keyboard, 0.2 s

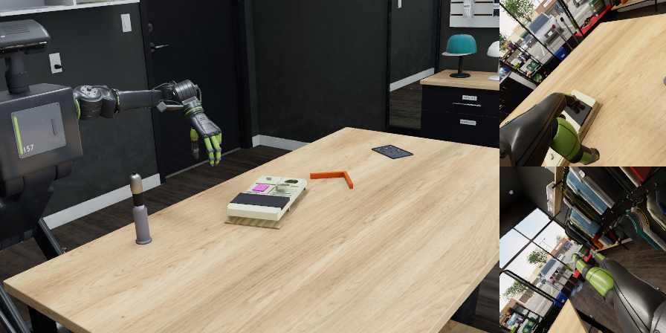R -687 455 1108, 98 0 -19, -19 0 -98, 49, tips 69 88 87, 34 146 93, 6 157 97, -23 148 93, -49 124 82. L -174 553 1732, 0 100 1, -64 -1 76, 77, tips 15 -1 124, 24 -93 125, 6 -93 125, -10 -40 66, -21 -39 60. Base. Camera 731, -2 32 95, 100 6 0

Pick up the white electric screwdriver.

R> a2 f1 s2 L> a1 r1 s2 B -1 7 0.0
